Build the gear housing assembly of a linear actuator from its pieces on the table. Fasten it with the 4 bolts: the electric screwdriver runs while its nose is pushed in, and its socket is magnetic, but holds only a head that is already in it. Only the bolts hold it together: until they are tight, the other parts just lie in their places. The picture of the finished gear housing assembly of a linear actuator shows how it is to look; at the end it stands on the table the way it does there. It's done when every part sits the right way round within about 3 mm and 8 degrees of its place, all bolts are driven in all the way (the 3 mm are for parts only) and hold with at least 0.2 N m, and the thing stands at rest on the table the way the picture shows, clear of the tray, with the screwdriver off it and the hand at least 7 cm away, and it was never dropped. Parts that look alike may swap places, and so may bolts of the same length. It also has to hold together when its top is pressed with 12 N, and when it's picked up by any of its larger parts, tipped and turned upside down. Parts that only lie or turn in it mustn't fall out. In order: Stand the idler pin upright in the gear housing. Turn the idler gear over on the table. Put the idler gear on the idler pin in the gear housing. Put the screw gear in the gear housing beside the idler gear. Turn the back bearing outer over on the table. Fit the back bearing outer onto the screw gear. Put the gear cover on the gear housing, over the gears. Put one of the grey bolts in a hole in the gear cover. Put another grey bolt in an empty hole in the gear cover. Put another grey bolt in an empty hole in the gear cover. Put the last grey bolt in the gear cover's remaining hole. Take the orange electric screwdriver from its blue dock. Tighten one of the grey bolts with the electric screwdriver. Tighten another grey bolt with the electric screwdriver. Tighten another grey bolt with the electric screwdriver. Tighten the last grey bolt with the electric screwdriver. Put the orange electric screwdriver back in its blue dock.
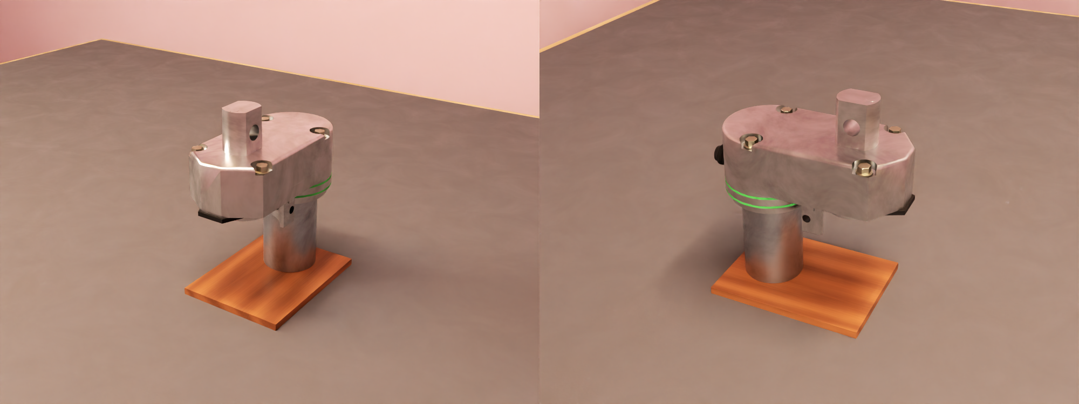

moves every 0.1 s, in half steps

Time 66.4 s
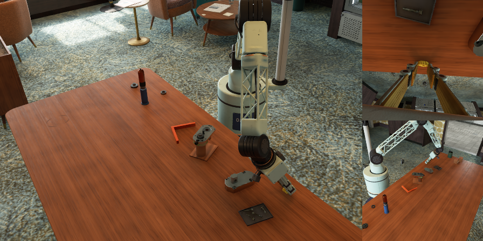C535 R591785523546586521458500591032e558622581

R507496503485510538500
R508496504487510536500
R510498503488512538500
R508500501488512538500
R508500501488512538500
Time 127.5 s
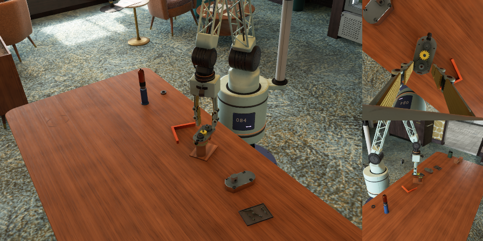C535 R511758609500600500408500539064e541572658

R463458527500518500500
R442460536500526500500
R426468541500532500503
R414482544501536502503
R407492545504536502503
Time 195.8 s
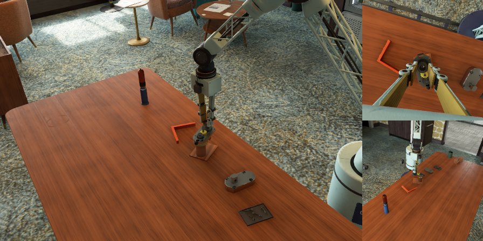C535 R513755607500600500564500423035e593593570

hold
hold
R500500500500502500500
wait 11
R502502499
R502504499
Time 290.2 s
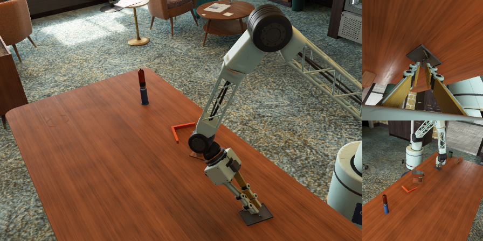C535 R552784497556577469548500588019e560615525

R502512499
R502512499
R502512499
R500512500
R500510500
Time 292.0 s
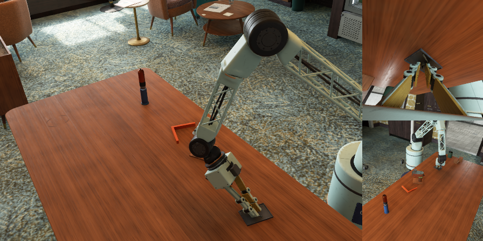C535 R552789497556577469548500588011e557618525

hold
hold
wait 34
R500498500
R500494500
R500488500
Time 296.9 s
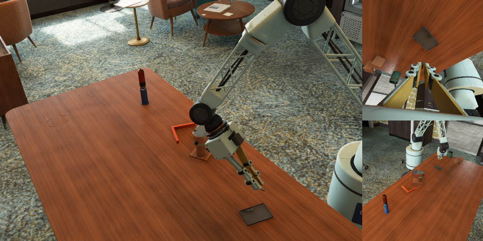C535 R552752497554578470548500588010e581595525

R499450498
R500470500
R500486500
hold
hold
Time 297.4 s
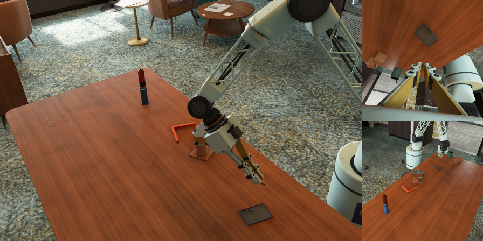C535 R552745497556577469548500588010e584593526

hold
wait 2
B498498500
B494494498
B487487496
B480479494
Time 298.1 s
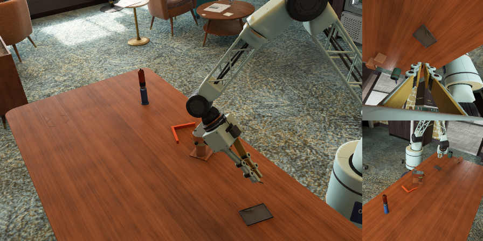C535 R551745500556577470548499588010e583593529

B474472492
B468465490
B463460489
B458455488
B456451487
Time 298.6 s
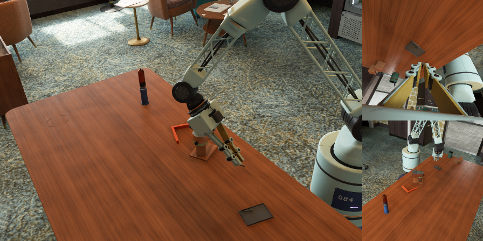C535 R536745526555577467552500586010e569593554

B454448486
B453446485
B453445485
B454445485
B456446486
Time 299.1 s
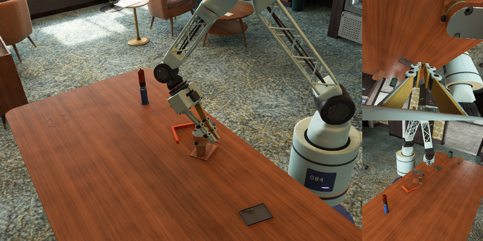C535 R515745564553577464556500583010e549593590

B459448487
B463452488
B467456489
B471462490
B476468492
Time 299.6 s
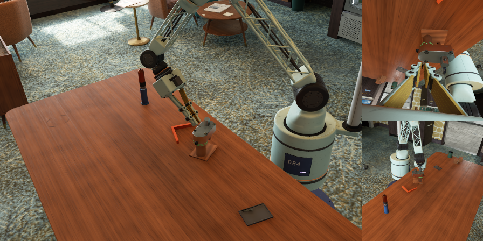C535 R497745596552577462560500580010e532593620

B483476494
B489484496
B494492498
hold
hold
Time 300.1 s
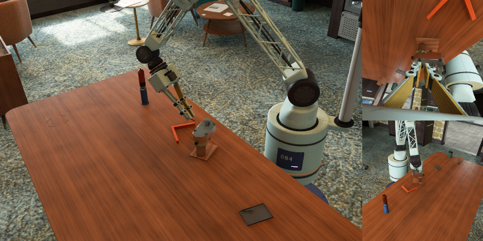C535 R492745606551577461561500579010e527593629

hold
hold
hold
hold
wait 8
R500498500500498500500
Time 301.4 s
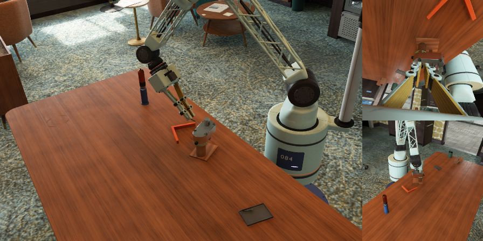C535 R492745605551577461561500580010e527593629

R501496502501494502500
R502492503503488505500
R503488505507482510500
R505482507508476511500
R506478505510470515500
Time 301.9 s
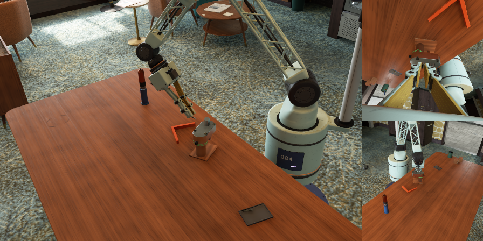C535 R492742606551581470551500586010e532590625

R506478505509466516500
R505478507510464517500
R503478508507464517500
R505478507506464518500
R507480507506464518500
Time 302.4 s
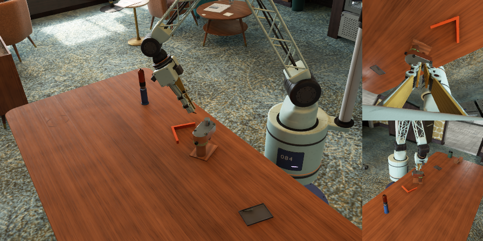C535 R494736608543590492518500598010e544582617

R507480507504466519500
R506482508504466519500
R506484508501466519500
R505486507500464517500
R505488507498464518500
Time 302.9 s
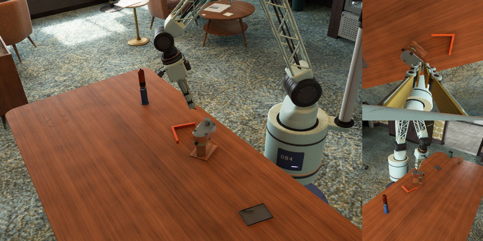C535 R495732610528596504487500599010e559575614

R505488507497466520500
R505490507497466520500
R506492508496466518500
R505496507493466517500
R505496507491466519500
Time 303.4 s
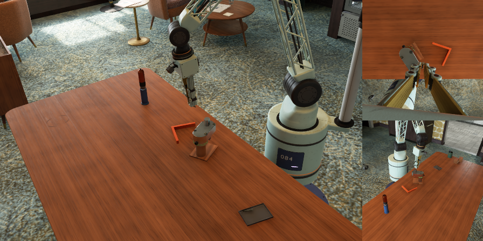C535 R496730612510599505457500590010e575569614

R505498507491466519500
R502496506492466516500
R495498506489466515500
R489498505489466515500
R483500507488466514500
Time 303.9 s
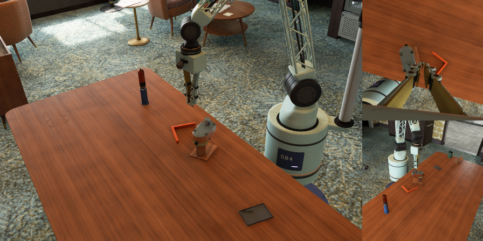C535 R495730613496600497431499572010e585566617

R480500507488466514500
R479500508485466513500
R481500508484466512500
R487502509484466512500
R494504509484466509500
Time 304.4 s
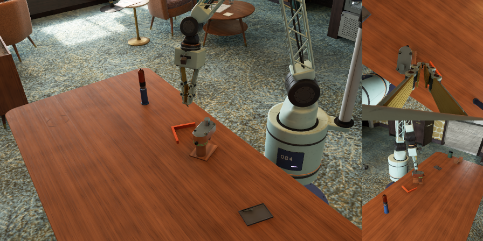C535 R491730616489598481412499548010e585566622

R504504509484466509500
R511508509483466507500
R520510508482466506500
R525512507482466506500
R528512505481464504500
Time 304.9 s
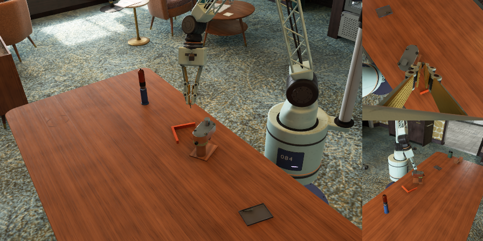C535 R495733618491593463402498519010e581567628

R531514502481464501500
R531518502482464498500
R528518502482464498500
R522520504482464498500
R518522504482464496500
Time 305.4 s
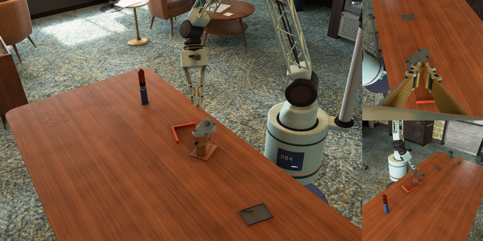C535 R502737618505585448401498488010e569572637

R512524506481466494500
R509526506483466493500
R507526507483464493500
R507526507483466493500
R507524507484470492500
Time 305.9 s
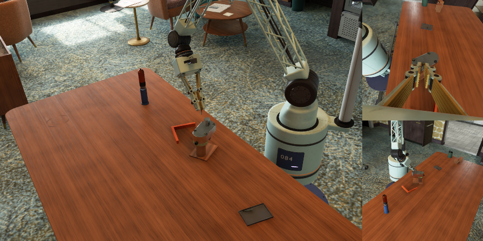C535 R504743620526575440409499458010e549582646

R505520504488476494500
R503514500492484496500
R501508502496490498500
hold
hold
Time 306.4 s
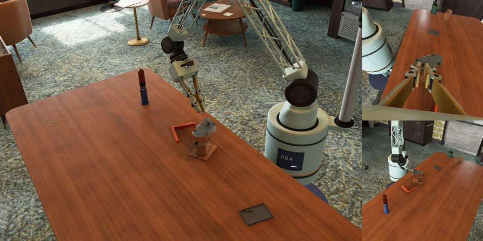C535 R505746620535571439414499449010e538589649

hold
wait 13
R502502499
R500504497
R500508497
R499510498
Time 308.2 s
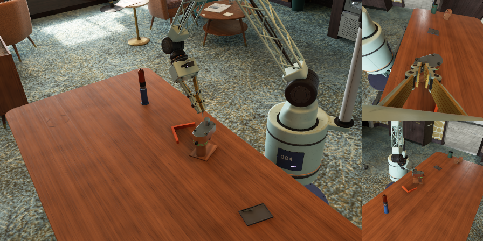C535 R505747620535571439414499449010e538589649

R500512497
R500512497
R500512497
R499510498
R499512498
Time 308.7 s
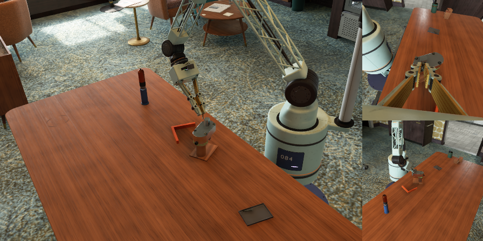C535 R505750619535571439414499449010e536590649

R500512500
R500512500
R501510502
R500510500
R502508499
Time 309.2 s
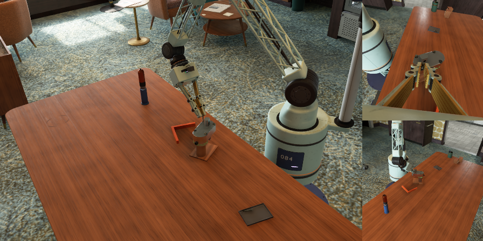C535 R505753619535571439414499449010e534592650

R502506499
R500504500
hold
R500502500
R500504500
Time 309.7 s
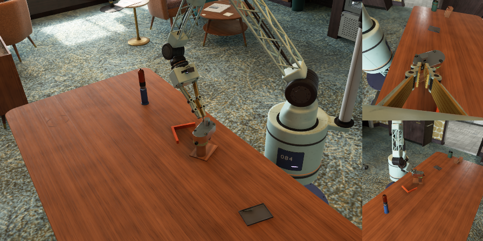C535 R505754619535571439414499449010e533592650

hold
R500502500
R500502500
R500504500
R500508500
R500500500
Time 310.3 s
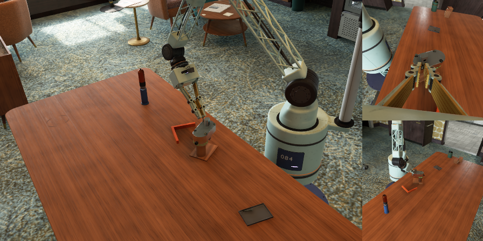C535 R505754619535571439414499449010e532593651

hold
hold
hold
hold
hold
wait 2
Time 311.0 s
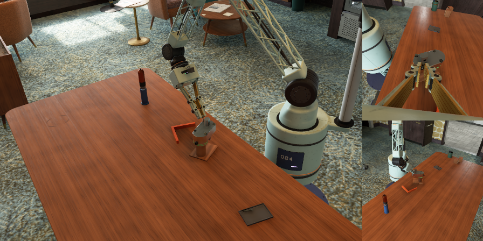C535 R505754619535571439414499449010e533593650

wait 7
R500498500
R500496500
R500496500500500497500
R500500500502500496500
hold
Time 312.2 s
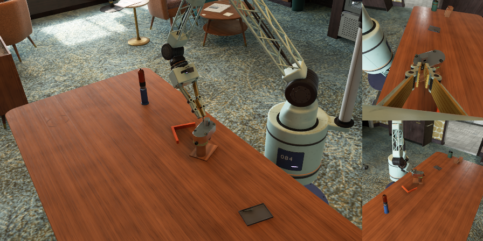C535 R505754619536571440414501449010e533593650

R501504502
hold
R500502500
hold
R500502500
R500504500
hold
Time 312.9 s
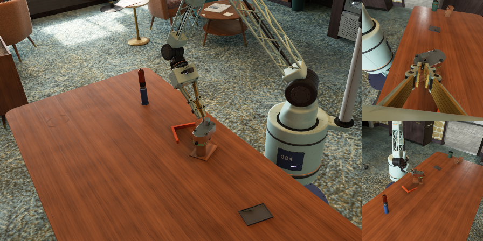C535 R505754620536571440414500449010e532593650

R500500500
hold
hold
hold
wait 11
R500498500
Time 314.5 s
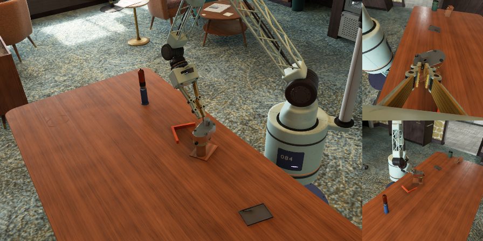C535 R505754620536571440414501449010e532593650

R502496499
hold
R502498499498500501500
R499502498
R500504500
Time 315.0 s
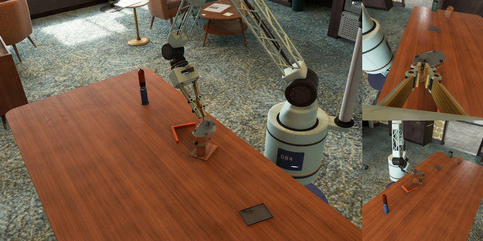C535 R505754619536571440414500449010e533593650

R500504500
hold
R500502500
R500504500
hold
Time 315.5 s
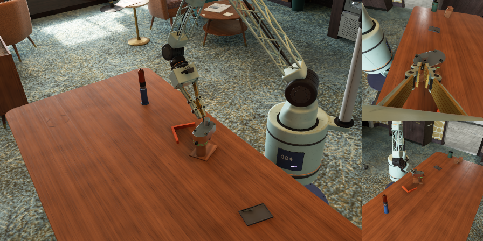C535 R505754619536571439414500449010e532593650

R500500500
hold
hold
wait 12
R500498500
R500496500
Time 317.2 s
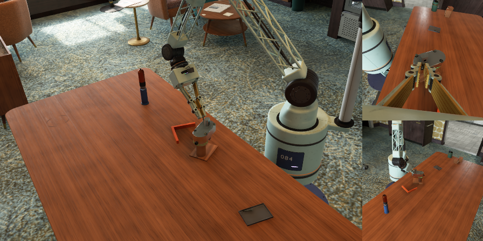C535 R505754619536571439414500449010e532593650

R497496500
R497498500501500502500
hold
R500502500
R498506501
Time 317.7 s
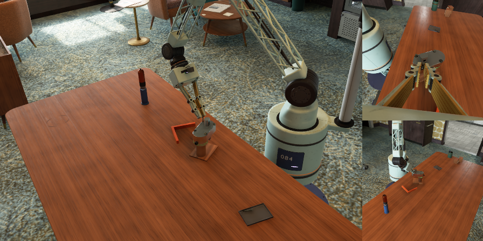C535 R505754619535572440414499449010e533592650

hold
R500504500
hold
hold
hold
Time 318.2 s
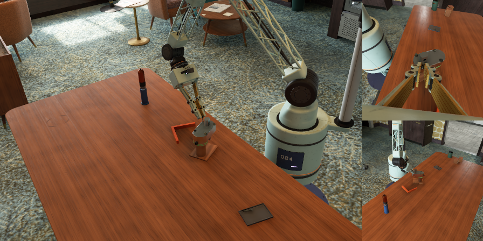C535 R505754619535572440414499449010e532593650

R500502500
R500504500
R500504500
R502506499
R502510499
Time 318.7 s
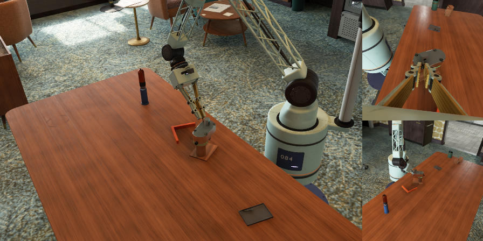C535 R505755619535572440414499449010e532593650

R500512500
R499512498
R499510498
R500508500
hold
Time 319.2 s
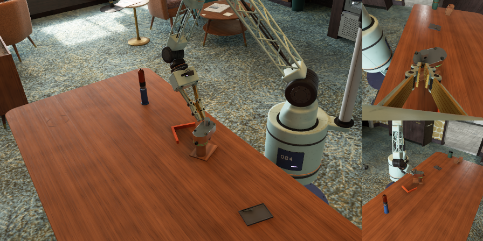C535 R505758619536572440414500449010e530595651

hold
hold
hold
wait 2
R499500498500500500514
R499500498500500500511
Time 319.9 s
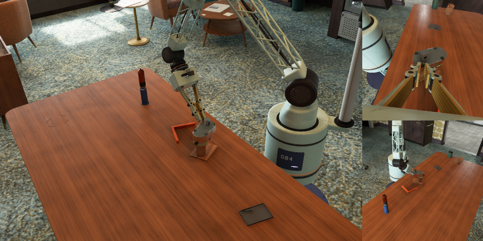C535 R505758619535572440414499449012e530595651

hold
hold
hold
hold
hold
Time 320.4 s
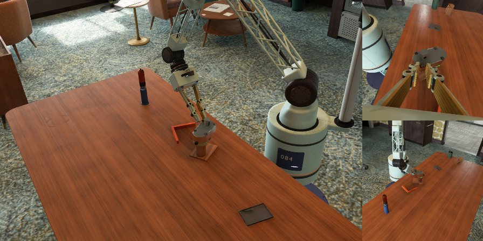C535 R505758619535572440414499449022e530595651

hold
hold
hold
hold
hold
